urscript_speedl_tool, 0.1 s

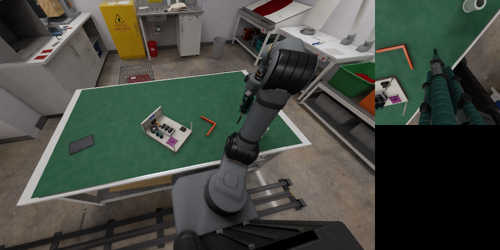R 324 512 492, 0 100 0, 100 0 -5, 30. Base. Camera 772, 0 80 60, 100 0 0

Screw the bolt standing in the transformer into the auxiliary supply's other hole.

speedl(in_tool([-0.004, -0.224, 0.002, 0.00, 0.00, 0.00]), a=5)
rq_move(253)
set_base([0.000, 0.000, 0.00])
